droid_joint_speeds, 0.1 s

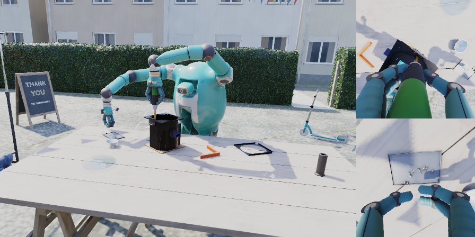R joints 76 53 -80 60 93 -74 -60, 563 -331 76, -1 0 -100, 13 99 0, 10, tips 0 -14 130, 12 13 131, -12 13 131. L joints 121 37 -104 79 -58 77 -10, 491 45 299, 0 3 -100, 39 -92 -2, 26, tips 0 21 144, 12 -23 146, -12 -22 146. Torso joints 489. Base. Camera 1515 1065 587, -75 -61 -26, -64 77 3

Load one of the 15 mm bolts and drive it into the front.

[0.00, 0.00, 0.00, 0.00, 0.00, 0.00, 0.00, 0.92, 0.000, 0.000, 0.000, 0.000, 0.000, 0.000, 0.000, 0.000, 0.000, 0.00, -0.01, 0.00, -0.01, 0.00, 0.00, 0.00, 0.91, 0.000, 0.000, 0.000, 0.000, 0.000, 0.000, 0.000, 0.000, 0.000, 0.000, 0.000, 0.000, 0.00]
